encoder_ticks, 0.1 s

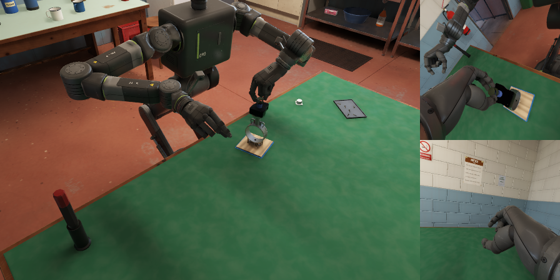R joints 42 85 -42 127 1 -40 117, 531 -344 285, 74 30 -59, 67 -41 62, 20, tips 15 22 124, 15 71 125, 7 43 74, -10 41 66, -22 39 60. L joints 78 12 -55 88 97 -92 -42, 421 -53 229, 0 -2 -100, 41 91 -2, 17, tips 16 -32 124, 24 -63 125, 6 -64 125, -10 -42 60, -21 -40 54. Torso joints 246. Base. Camera 1007 -841 835, -57 52 -64, 67 74 0
2525,3021,1568,3491,2057,1588,3374,20,15,22,124,15,71,125,7,43,74,-10,41,66,-22,39,60,2931,2187,1427,3051,3153,1005,1572,17,16,-32,124,24,-63,125,6,-64,125,-10,-42,60,-21,-40,54,246,0,0,2048

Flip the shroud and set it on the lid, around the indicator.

2525,3021,1568,3491,2058,1588,3374,20,15,22,124,15,71,125,6,44,74,-10,41,65,-22,40,59,2929,2187,1427,3051,3152,1007,1572,2,15,-35,123,24,-61,124,6,-63,124,-10,-41,60,-21,-40,54,246,0,0,2048
